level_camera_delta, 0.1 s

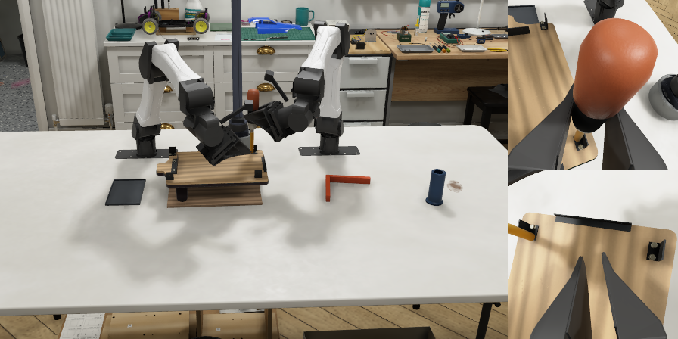R -19 691 1525, 55 77 33, 41 10 -91, 16. L -9 630 1632, -83 45 33, 37 0 93, 29. Camera 835, 0 44 90, 100 0 0

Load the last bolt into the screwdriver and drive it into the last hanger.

R500500500 L500500500500500500490
